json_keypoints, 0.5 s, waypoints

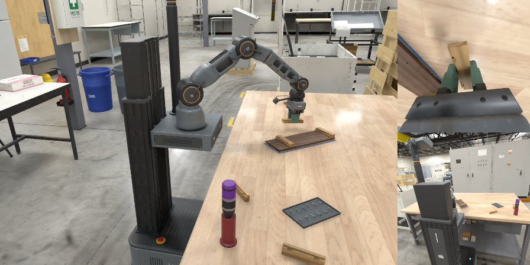R 538 220 51, -6 -2 -100, -36 93 0, 27. Base. Camera 449 -1355 616, -23 89 -38, 97 24 -3
{"arm": {"points": [545.3, 223.2, 170.3, 546.3, 198.2, 50.6, 529.4, 242.3, 50.6]}, "base": [0.0, 0.0, 0.000]}

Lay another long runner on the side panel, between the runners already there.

{"arm": {"points": [569.7, 148.4, 173.9, 561.7, 137.3, 54.3, 567.1, 157.0, 53.8]}, "base": [0.2, 0.0, 0.000]}
